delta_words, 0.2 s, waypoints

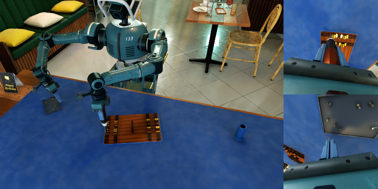R -541 858 980, 36 92 -17, -58 36 73, 2. L -215 740 728, 0 100 0, 9 0 100, 30. Base. Camera 1663, -2 64 76, 100 3 0

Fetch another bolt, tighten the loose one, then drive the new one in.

R right 40 near 20 tipnear 14 ccw 19 tipright 4 close 1 L down 4 tipaway 0 close 30 B500500500
